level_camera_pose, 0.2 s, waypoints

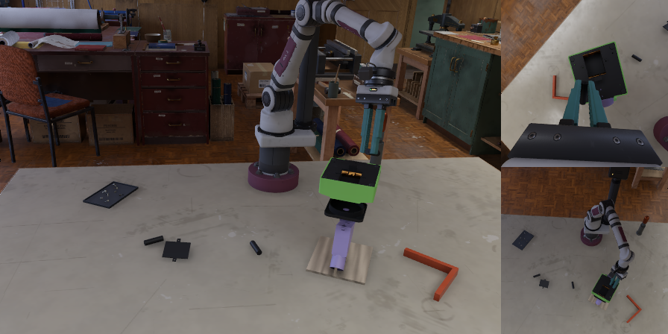R 277 371 966, -10 93 -35, -75 16 64, 13. Camera 674, 1 40 92, 100 -3 0
R569593491490593465425516564013

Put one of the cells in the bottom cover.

R564593484487591461412507546007
